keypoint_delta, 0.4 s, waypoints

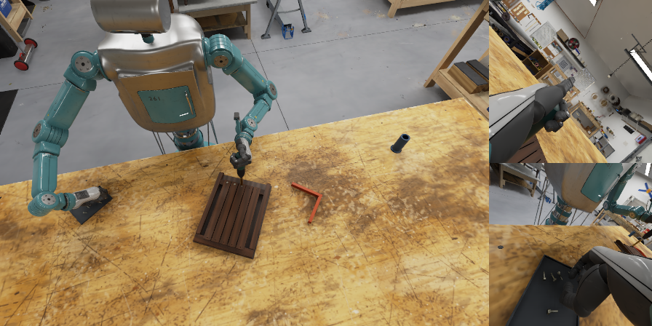R -633 953 439, -8 99 12, 80 -1 59, 2, tips 18 34 106, 18 60 108, 6 44 74. L -80 705 446, -72 -11 -68, -69 6 72, 0, tips 65 -95 80, 22 -32 67, 5 -28 64. Base. Camera 961, -2 84 54, 100 3 0

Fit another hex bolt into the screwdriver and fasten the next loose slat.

R500500500503500503496500497t500500500i500500500m500500500 L500504501499502500499502500t500499500i501496495m500494493
